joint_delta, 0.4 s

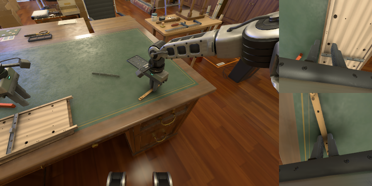R joints 93 11 -121 66 -73 63 -84, 524 -71 16, 0 0 -100, 71 70 0, 12. L joints 102 82 -111 100 -90 81 -48, 389 449 95, 0 0 -100, -91 -41 0, 29. Torso joints 351. Base. Head 0 50. Camera 117 0 459, 64 0 -77, 0 -100 0

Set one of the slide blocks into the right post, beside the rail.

R553524525538522544513488 L510496524484571528504500 B500500500 E500499
